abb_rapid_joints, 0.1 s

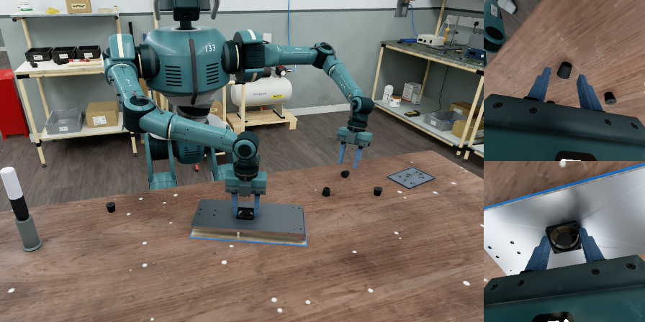R joints 76 -5 -95 58 -99 79 -93, 495 72 51, 0 0 -100, 38 92 0, 48. L joints 102 103 -125 100 -83 59 123, 312 516 51, 16 -20 -97, 77 64 0, 45. Torso joints 376. Base. Camera 1296 -184 656, -85 26 -47, 29 96 1
T_ROB_R: MoveAbsJ [76.5,-4.5,-95.3,58.2,-99.4,79.2,-93.4], vmax, fine, tool0;
T_ROB_R: g_MoveTo 48.4;
T_ROB_L: MoveAbsJ [101.9,102.6,-125.1,99.8,-83.4,58.6,123.1], vmax, fine, tool0;
T_ROB_L: g_MoveTo 44.5;
Set_torso [376.4];
Set_base [0.0,0.0,0.0];

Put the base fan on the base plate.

T_ROB_R: MoveAbsJ [76.4,-4.5,-95.4,58.1,-99.4,79.1,-93.5], vmax, fine, tool0;
T_ROB_R: g_MoveTo 38.5;
